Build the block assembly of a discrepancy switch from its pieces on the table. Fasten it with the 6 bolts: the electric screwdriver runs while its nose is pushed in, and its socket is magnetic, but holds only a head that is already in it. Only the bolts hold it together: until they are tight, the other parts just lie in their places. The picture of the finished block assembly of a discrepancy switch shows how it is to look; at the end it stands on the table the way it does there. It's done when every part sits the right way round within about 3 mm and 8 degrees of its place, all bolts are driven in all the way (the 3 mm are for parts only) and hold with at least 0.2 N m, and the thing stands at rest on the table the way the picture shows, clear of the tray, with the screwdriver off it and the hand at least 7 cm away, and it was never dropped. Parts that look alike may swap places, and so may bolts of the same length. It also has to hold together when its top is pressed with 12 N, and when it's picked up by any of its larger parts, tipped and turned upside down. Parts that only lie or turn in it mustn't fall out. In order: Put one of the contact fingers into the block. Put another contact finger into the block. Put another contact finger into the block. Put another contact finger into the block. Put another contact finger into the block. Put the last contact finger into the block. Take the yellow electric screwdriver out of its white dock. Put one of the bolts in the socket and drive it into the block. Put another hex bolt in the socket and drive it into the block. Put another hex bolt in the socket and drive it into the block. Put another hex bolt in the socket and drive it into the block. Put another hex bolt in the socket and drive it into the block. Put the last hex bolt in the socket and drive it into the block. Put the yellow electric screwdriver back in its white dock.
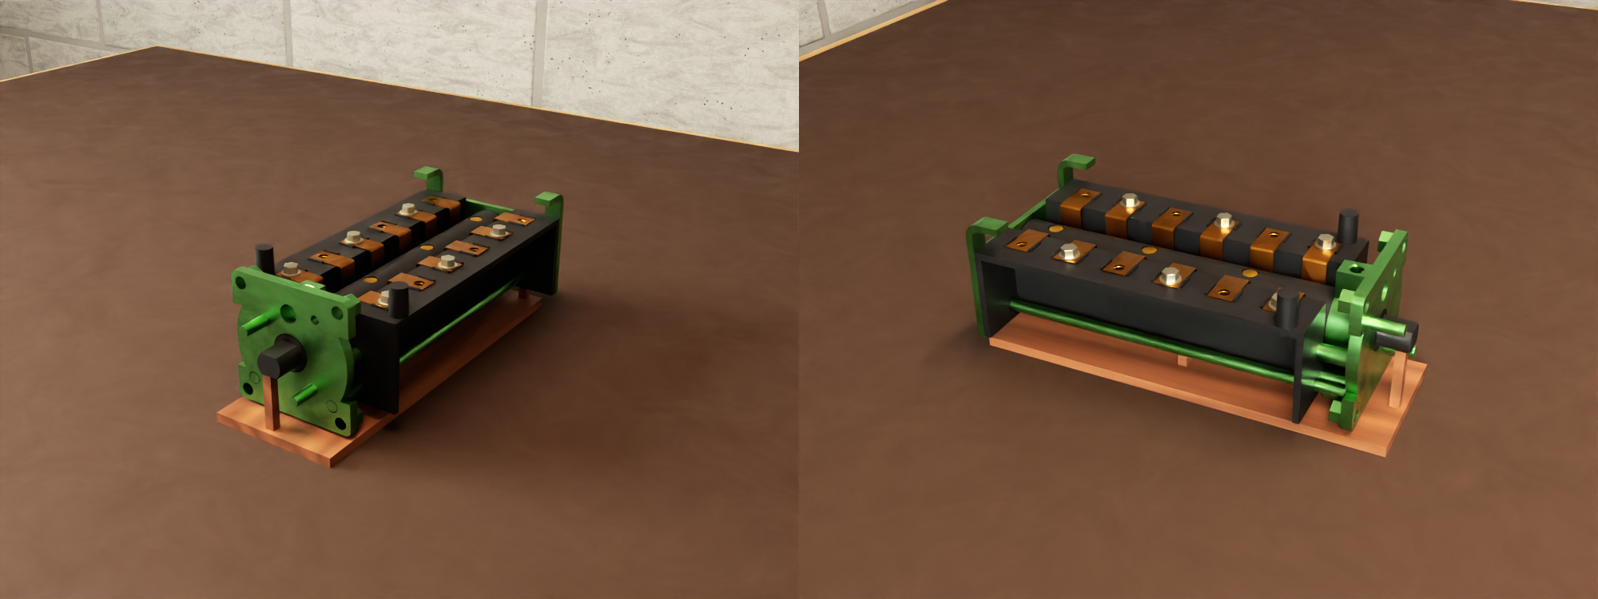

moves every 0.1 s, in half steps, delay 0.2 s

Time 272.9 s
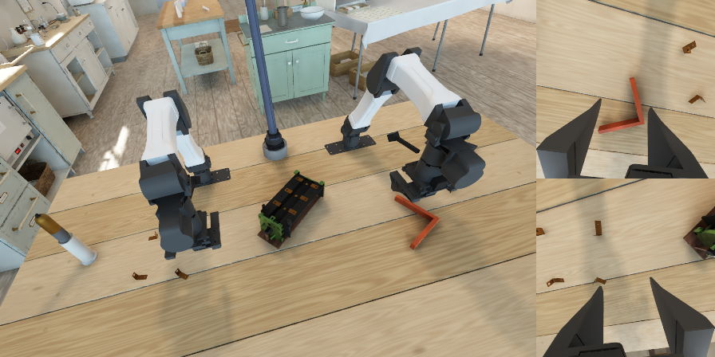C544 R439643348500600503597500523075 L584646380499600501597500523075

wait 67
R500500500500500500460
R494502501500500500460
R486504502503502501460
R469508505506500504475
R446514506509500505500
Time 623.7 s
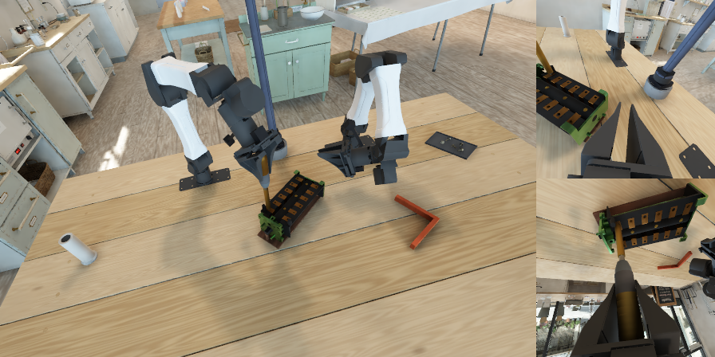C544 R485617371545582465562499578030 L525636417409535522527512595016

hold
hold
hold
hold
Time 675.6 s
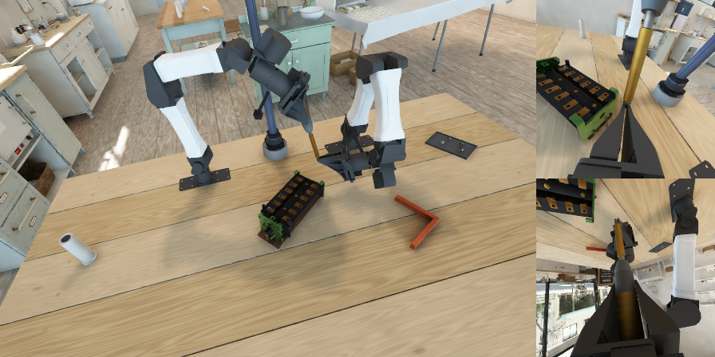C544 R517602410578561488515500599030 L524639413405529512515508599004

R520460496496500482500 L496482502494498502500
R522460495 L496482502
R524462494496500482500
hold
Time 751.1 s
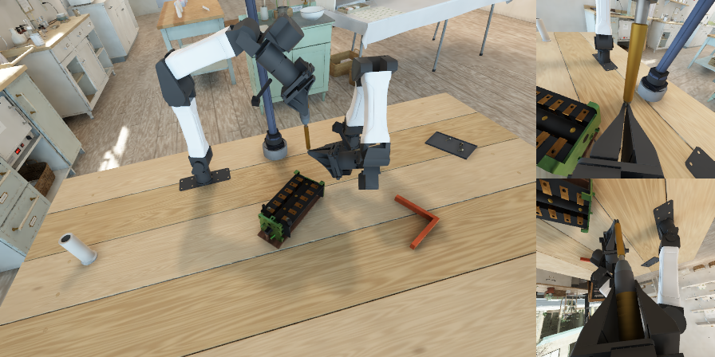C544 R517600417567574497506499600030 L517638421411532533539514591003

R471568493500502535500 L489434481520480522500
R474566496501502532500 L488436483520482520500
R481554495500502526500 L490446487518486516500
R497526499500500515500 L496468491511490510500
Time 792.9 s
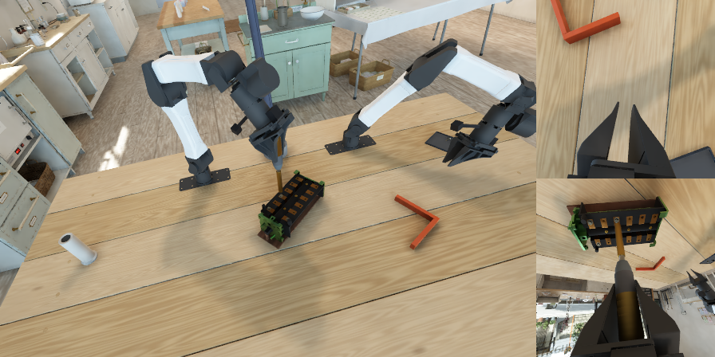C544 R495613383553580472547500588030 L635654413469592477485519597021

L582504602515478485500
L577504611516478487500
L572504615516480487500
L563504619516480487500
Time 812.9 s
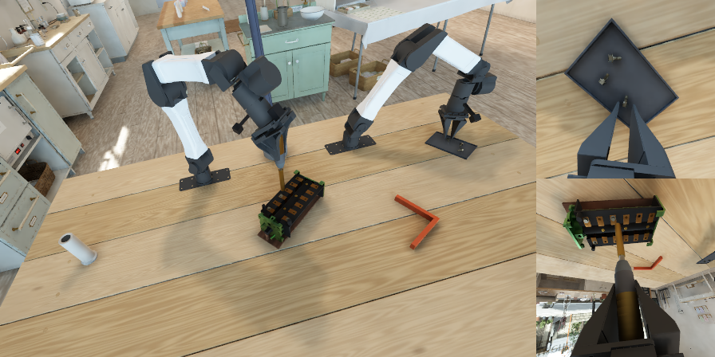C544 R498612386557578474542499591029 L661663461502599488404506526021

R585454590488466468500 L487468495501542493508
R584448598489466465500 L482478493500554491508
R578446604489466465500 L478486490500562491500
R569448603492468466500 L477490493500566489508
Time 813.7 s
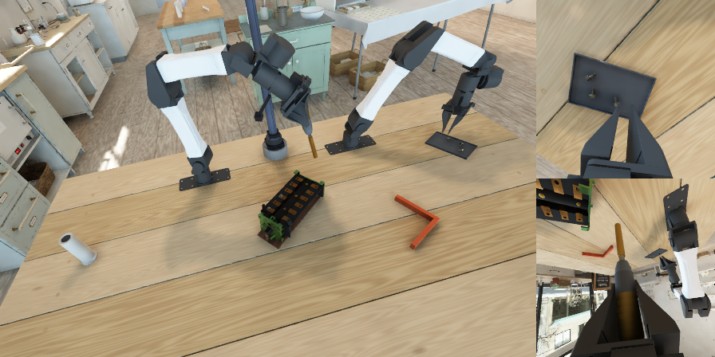C544 R519606417578562494508500600029 L655658459502599487437512576016

L486494502500566489500
L486494504500566491500
L487494506500568491500
L490494507500568491500
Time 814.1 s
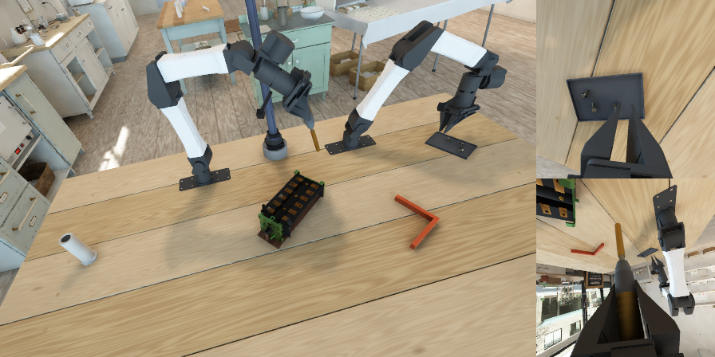C544 R520605420579561497504500600029 L652657460503599486472514595016

L494492507502568488500
L496492506502566488500
L497494503500566489500
L500496504500568491500
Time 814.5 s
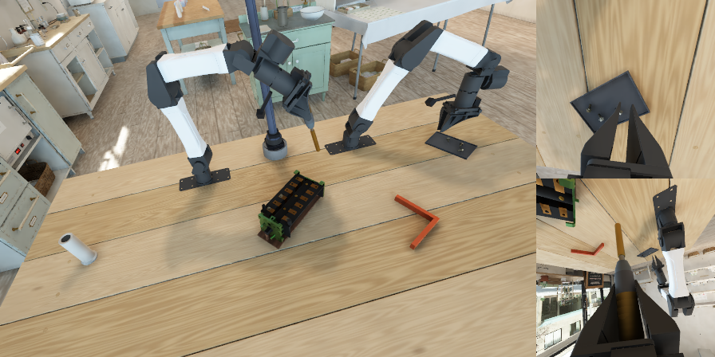C544 R520605420579561497504500600029 L651656461503599486512514598016

L502496504500568491500
L505494502500568489500
L509492500500568489500
L509494500502566488500
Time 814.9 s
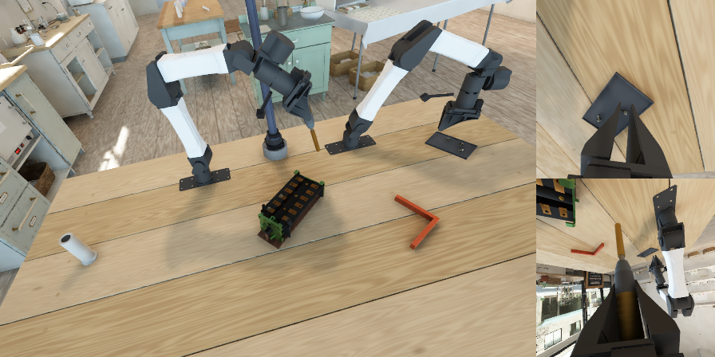C544 R520605420579561497504500600029 L652656462503599485549512586016

L510494498502566488500
L512492497500568489500
L515492494500568489500
L517492493500568489500
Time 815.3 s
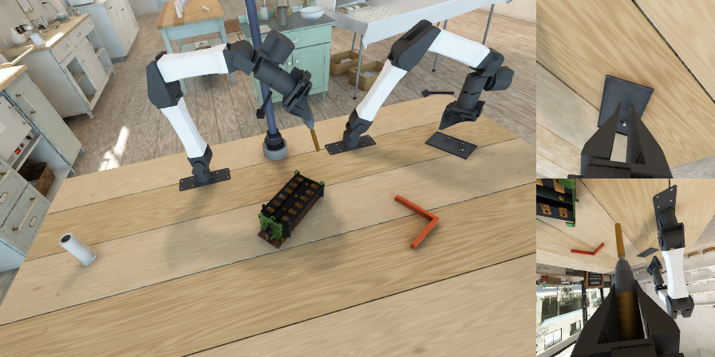C544 R520605420579561497504500600029 L653655462503599485579507561016

L518492490502568488500
L518492490502568488500
L518492486500568489500
L517492484500566489500
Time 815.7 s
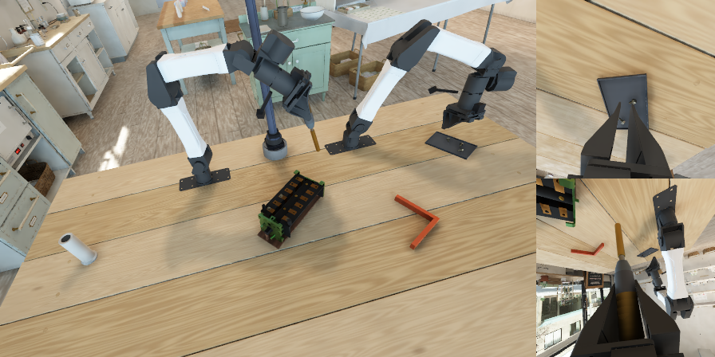C544 R520605420579561497504500600029 L657654461503599484597501525016

L516496482502564488500
L516500482502558488500
L512510482500546491500
L509516485499530494500
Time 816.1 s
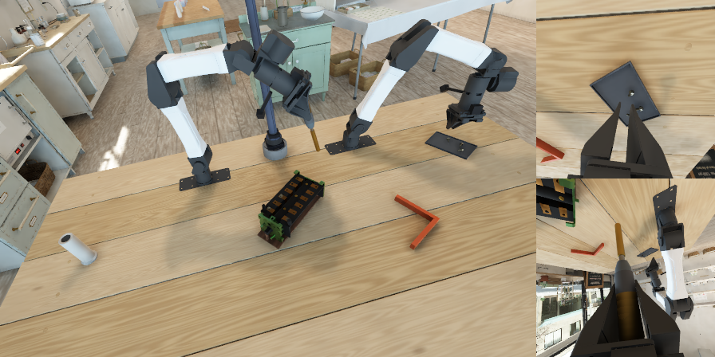C544 R520605420579561497504500600029 L660654458503599483599495487016

L504516489499516498500
L502510495499508498500
hold
L498506496
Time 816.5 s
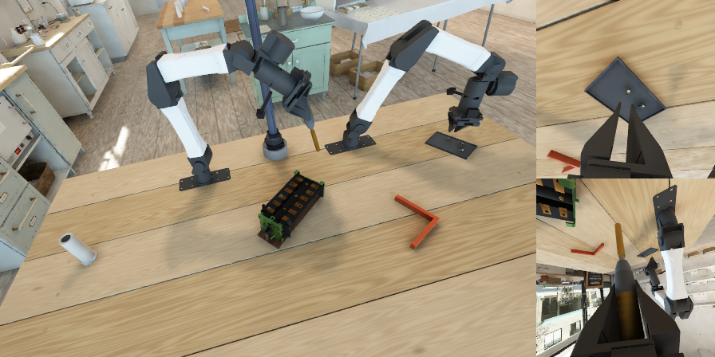C544 R520605420579561497504500600029 L661656457503598483596492475016

hold
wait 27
L500504496
L500510496
L499522494500504500500
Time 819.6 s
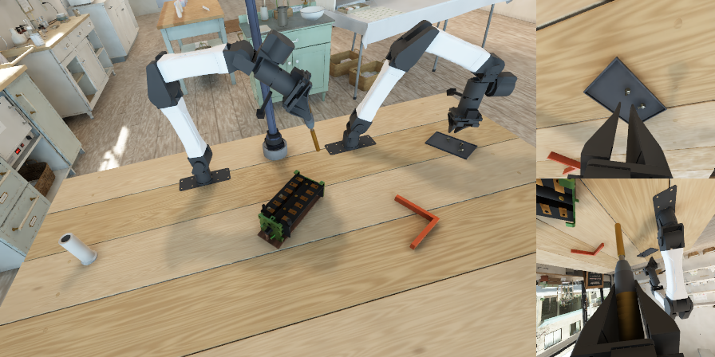C544 R520605420579561497504500600029 L661657457503598483596492474016

L497534493501508502500
L496544491
L497544493501508502500
L497538493501506502500
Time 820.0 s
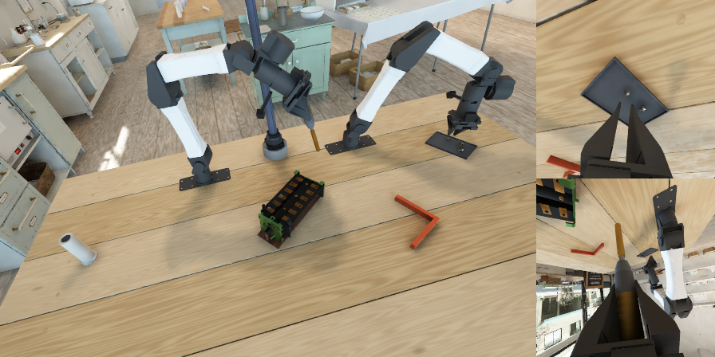C544 R520605420579561497504500600029 L661661456503599483596493472016

L498530494
L498522496
L499516498
hold
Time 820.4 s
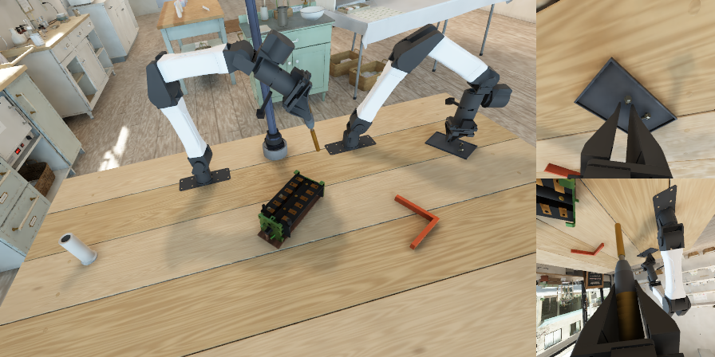C544 R520605420579561497504500600029 L661666455502599483595493470016

hold
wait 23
L498504501500500500497
L498502501
L497502499501500502497
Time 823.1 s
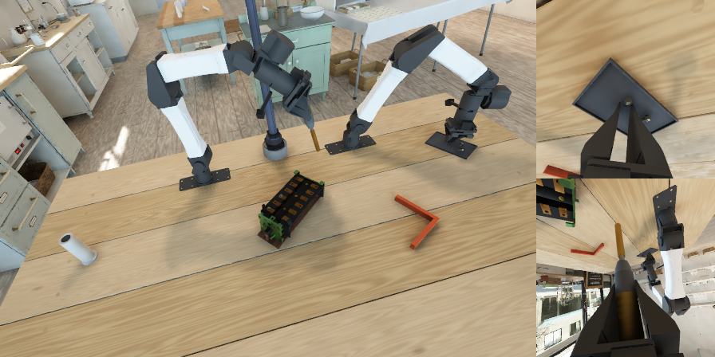C544 R520605420579561497504500600029 L661666455502599483595492470013

hold
L496502502500500500497
L498502501500500500500
L497502499500500500497
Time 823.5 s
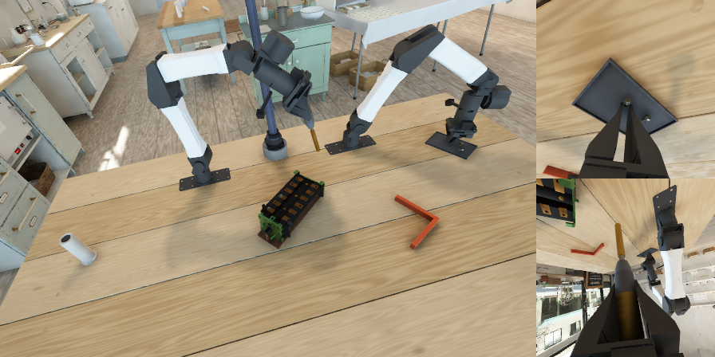C544 R520605420579561497504500600029 L661666455502599483595493470005

hold
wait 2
L497502499501500502500
L497502499501500502506
L498502501
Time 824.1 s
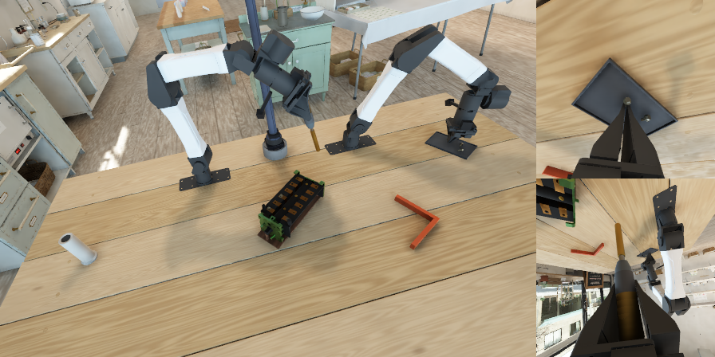C544 R520605420579561497504500600029 L661666455503599483595492470003

hold
hold
L498502501501500502506
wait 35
L498502501500500500490
L500498500
L498492496
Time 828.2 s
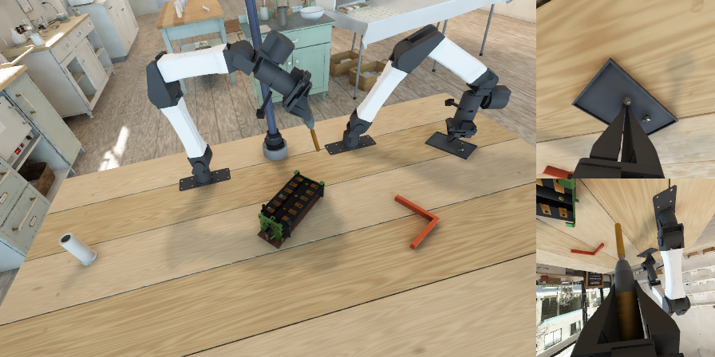C544 R520605420579561497504500600029 L661666455502599483595492470004

L497480493498498501500
L492470482496496502500
L477468462494492507500
L457476442492488512500
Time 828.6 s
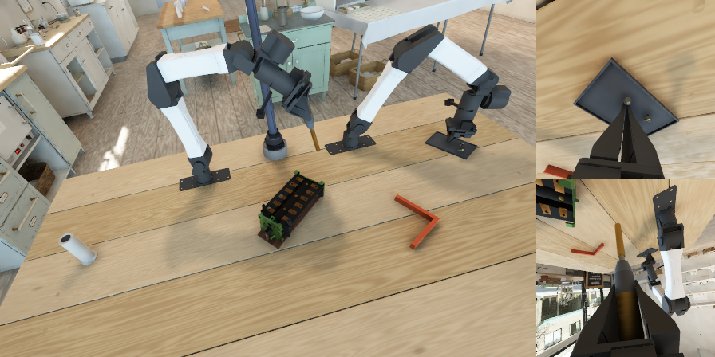C544 R520605420579561497504500600029 L660665454501598483595494470003

L436488423491482519500
L420496413489478524500
L407500407490476528500
L399500409491476530500
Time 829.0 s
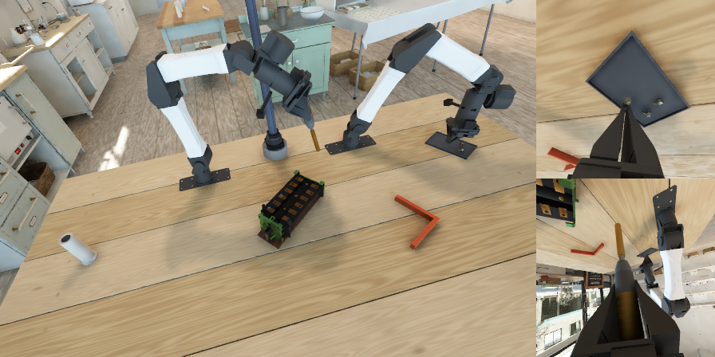C544 R520605420579561497504500600029 L652662444495597478598500478003

L391498410495474533500
R515464500 L388496418499474533500
L384496428503474536500
L381496438505476537500
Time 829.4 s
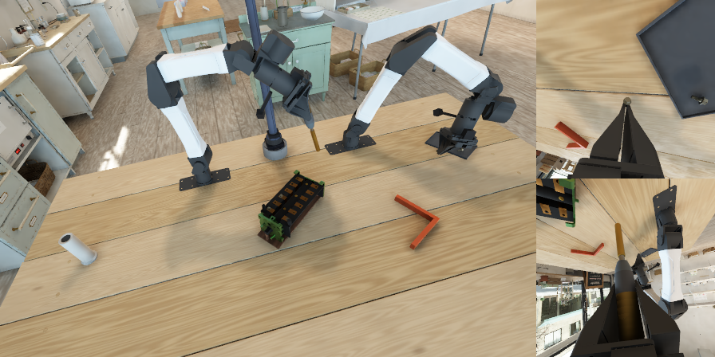C544 R520605420579561497504500600029 L635662429481594472598518492003

L378494444508476538500
L375492448513476540500
L373490455518476540500
L372488462520474541500
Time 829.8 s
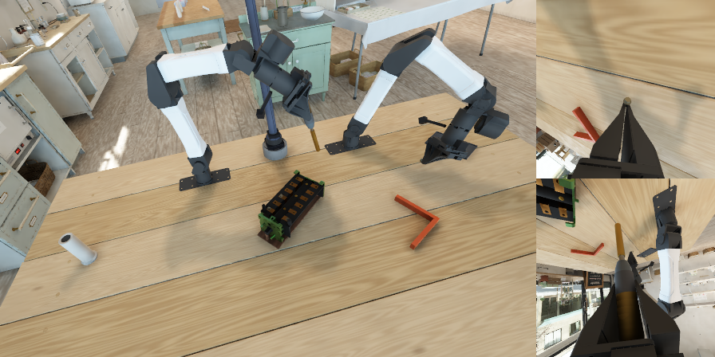C544 R520605420579561497504500600029 L615662418465589472592538507003

L371484469525474542500
L370482476529476542500
L366480484535476541500
L366480493539478540500
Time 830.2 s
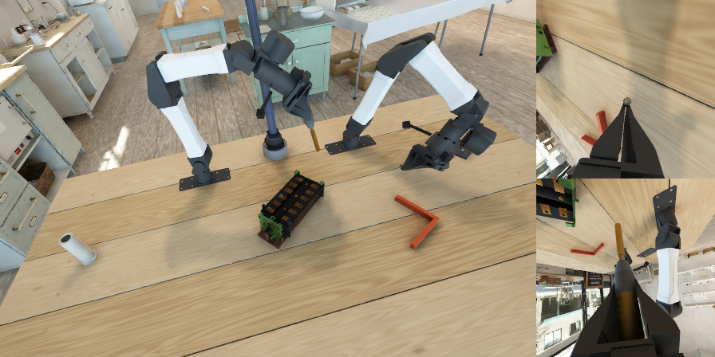C544 R520605420579561497504500600029 L593660412448582476578557526003

L367478501545478539500
L370476507549478538500
L375474513555480535500
L382474521557482532500
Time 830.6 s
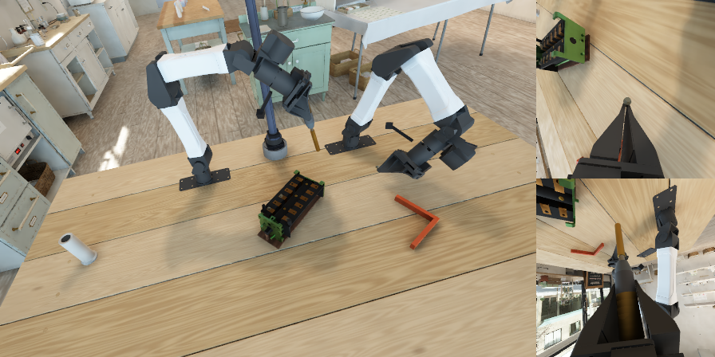C544 R520605420579561497504500600029 L571657411432572487559564550003

L390474524560482528500
L396476528561484526500
L404478531564486522500
L410480533565488520500
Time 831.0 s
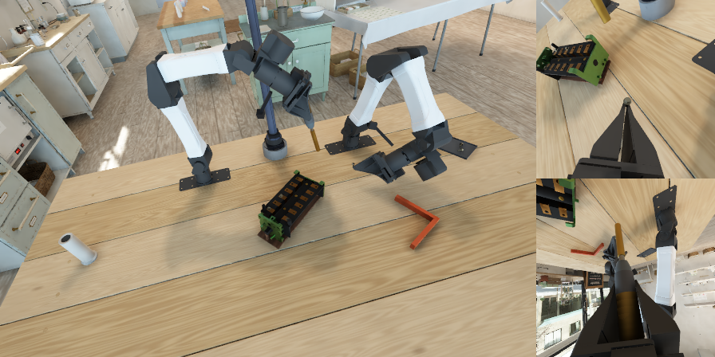C544 R520605420579561497504500600029 L551653414421561501541551575003

L419482533565490515500
L426484535559492511500
L437486530545494509500
L448488527533496505500
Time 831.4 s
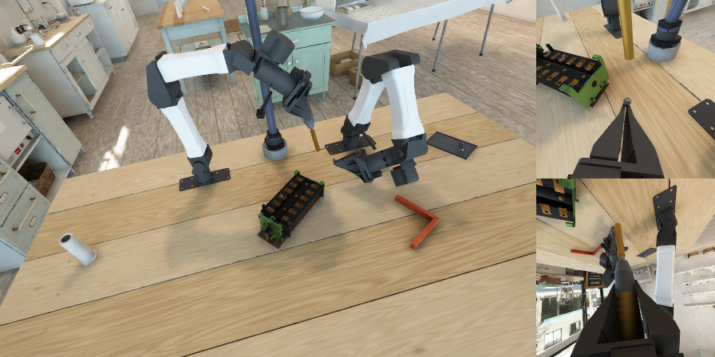C544 R520605420579561497504500600029 L536650419414549516531524592003

L466492517
L479494507
L490496502
hold
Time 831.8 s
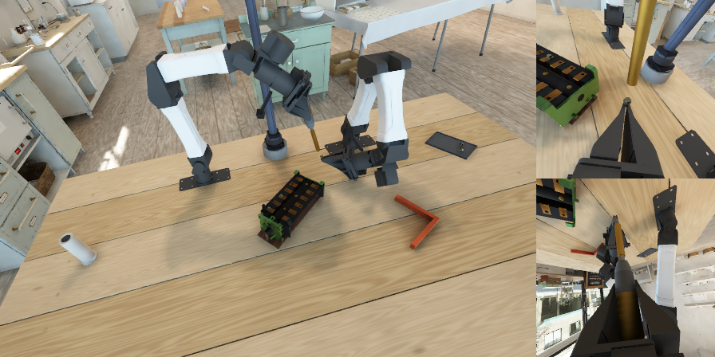C544 R520605420579561497504500600029 L528648422413544522528508596003

hold
hold
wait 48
R514464498 L496496502
R514466498 L495492504
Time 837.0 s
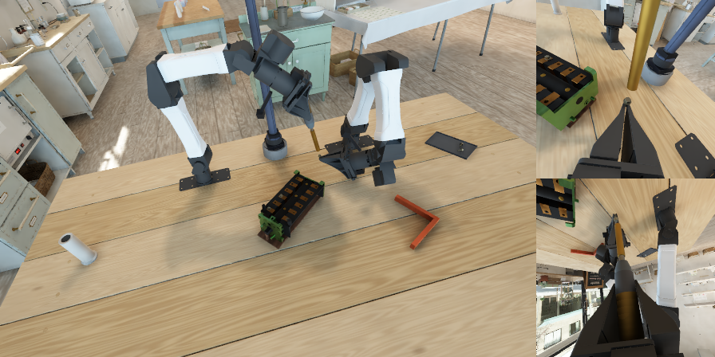C544 R520606420579561497504500600029 L527648423413544522528508596003

R514466498498500486500 L495486504
L494478502
L494476501502500499500
L497480499
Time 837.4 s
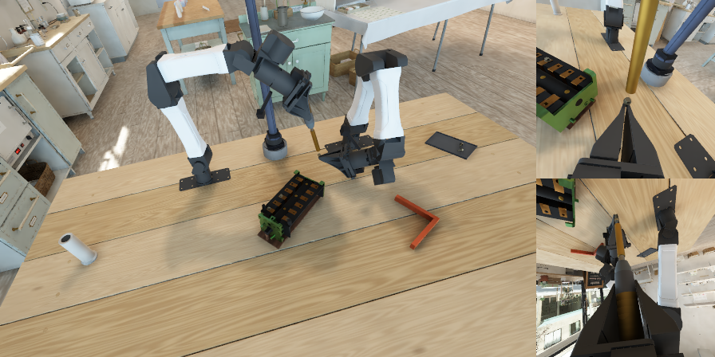C544 R520606420579561497504500600029 L527646423413544522528508596003

L498486496
L499488498498500501500
L499488498494498501500
L499488498
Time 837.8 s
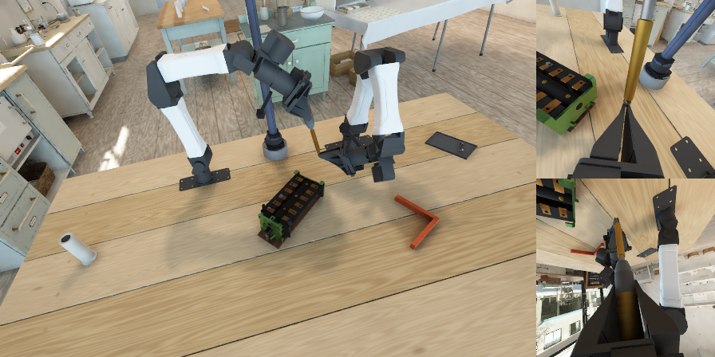C544 R520606420579561497504500600029 L526644423413544522528507596003

L497488499494500501500
R516464497 L497486499494500502500
R516462497499500483500 L497482499494498502500
R519460498498500481500 L497482499494498502500
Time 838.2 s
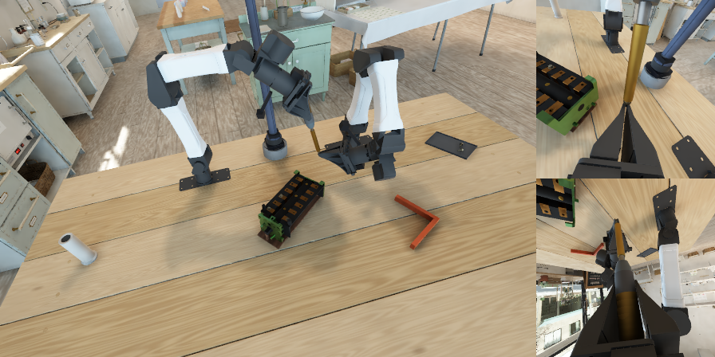C544 R520605420579561497504500600029 L527643423413545521528511595003

R523462499 L497482499
R523464497 L496486500497498503500
hold
hold
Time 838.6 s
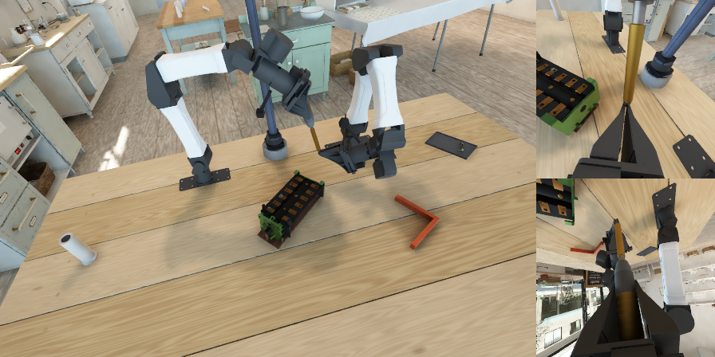C544 R520604420580560497505500600029 L527642423414546519529514595003

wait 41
R523472497498500486500 L497486499504496505500
R522478495498500490500 L497484497505496507500
R527480492498500496500
R533482495499500503500 L495480498506496508500
R534486494500500509500
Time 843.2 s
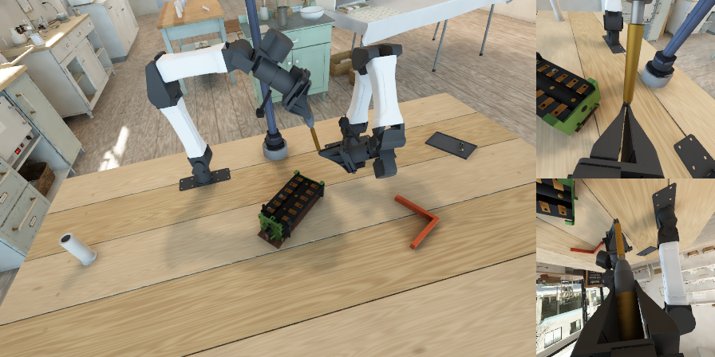C544 R520604420579561496505500600029 L527642423414547519528515595003

R536492493499500513500 L495478498
R534494494499500513500 L494478496507494510500
R529500492499500513500 L492476497
R522510490500500515500 L490470498507494512500
